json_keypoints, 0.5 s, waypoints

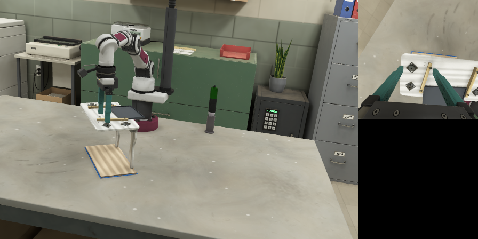R 541 10 225, 0 -1 -100, -81 -58 1, 80. Camera 1778 473 669, -94 -15 -32, -19 98 9
{"arm": {"points": [541.2, 10.9, 344.6, 581.3, 39.3, 224.2, 500.2, -19.2, 225.0]}}

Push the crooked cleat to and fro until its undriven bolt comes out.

{"arm": {"points": [541.3, 11.7, 325.7, 581.4, 40.1, 205.3, 500.3, -18.5, 206.1]}}
